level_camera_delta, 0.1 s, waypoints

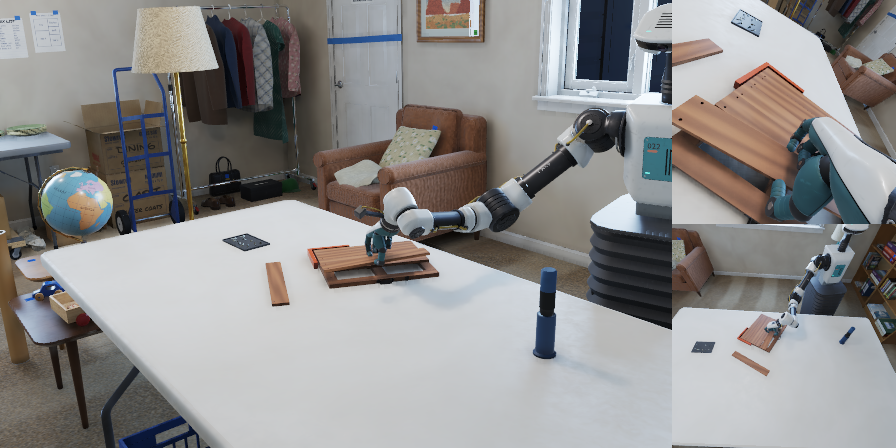R 79 653 1757, -12 99 -3, -29 0 96, 25, tips 17 20 107, 17 74 107, 6 45 63, -10 43 56, -22 42 51. Base. Camera 692, -1 29 96, 100 4 0

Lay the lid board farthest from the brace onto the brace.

R500506500500501501485t500511497i502490497m500500501r500500500l501499501 B500501500
